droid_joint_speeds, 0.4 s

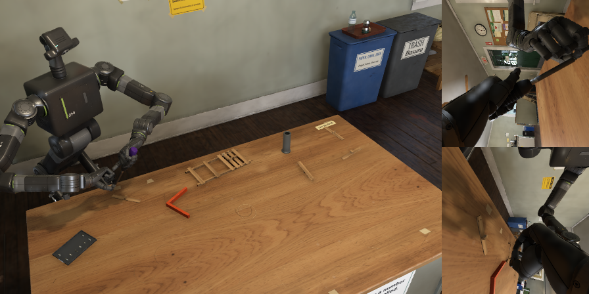R joints 54 59 -64 102 126 -50 -130, 454 -145 877, 55 52 -65, -63 77 8, 0, tips 18 40 106, 19 52 108, 7 45 63, -10 43 56, -22 42 50. L joints 66 19 -66 91 -112 26 125, 562 -126 995, 71 -44 -55, 27 89 -36, 0, tips 64 -96 79, 21 -33 80, 5 -28 67, -11 -27 63, -29 -45 74. Torso joints 271. Base. Camera 1609 -868 2001, -50 63 -59, 81 59 -5

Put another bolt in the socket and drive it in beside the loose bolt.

[-0.02, -0.16, 0.09, -0.34, 0.28, -0.47, -0.32, 1.00, 0.000, 0.000, 0.000, 0.000, 0.000, 0.000, 0.000, 0.000, 0.000, 0.000, 0.000, 0.000, 0.000, 0.000, 0.000, -0.05, 0.00, 0.05, -0.18, 1.18, -0.08, -1.28, 1.00, 0.000, 0.000, 0.000, 0.000, 0.000, 0.000, 0.000, 0.000, 0.000, 0.000, 0.000, 0.000, 0.000, 0.000, 0.000, 0.000, 0.000, 0.000, 0.000]
